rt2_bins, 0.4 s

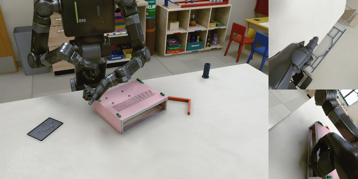R 211 -31 140, 13 11 -99, -1 99 11, 0, tips 18 40 106, 19 52 108, 6 44 66, -10 42 58, -21 41 53. L 428 -124 222, 1 -93 36, -36 33 87, 0, tips 66 -95 80, 22 -48 81, 5 -42 78, -11 -41 77, -30 -54 80. Base. Camera 1390 -193 792, -81 27 -52, 32 95 0

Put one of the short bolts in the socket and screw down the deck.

0 137 98 125 134 138 139 254 128 128 128 128 128 128 128 129 127 127 129 127 128 129 126 129 127 128 128 128 128 255 128 128 128 128 128 128 128 128 128 128 128 128 128 128 128 128 128 128
